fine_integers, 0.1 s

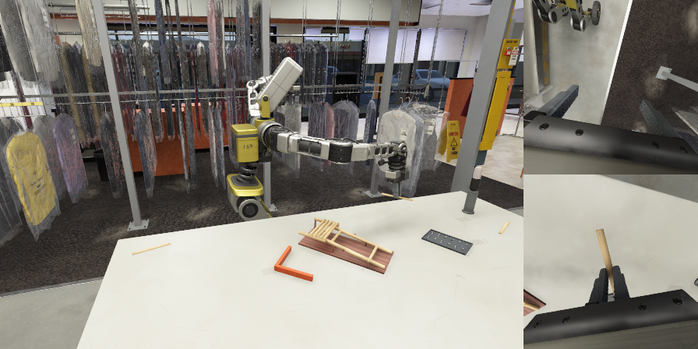R 516 -451 108, 9 -9 -99, 91 41 5, 11. L 361 439 417, 0 0 -100, -1 100 0, 110. Base. Camera -344 -1431 630, 23 91 -34, 97 -25 -2
51641,-45134,10803,16464,25285,-321,1053,36057,43872,41651,127,-31390,-39,11000,0,0,0

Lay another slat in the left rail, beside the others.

50498,-45815,10691,18118,23737,-292,942,36063,43886,41628,130,-31390,-41,11000,2,1,0
